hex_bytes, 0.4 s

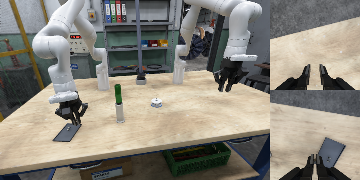R -270 340 456, 2 100 6, -95 3 -31, 6. L 433 244 567, 0 100 0, -100 0 8, 24. Camera 415, -1 40 92, 100 2 0

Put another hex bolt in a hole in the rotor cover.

9C33FB7D496A6AE296FFF801801800800800801B7D
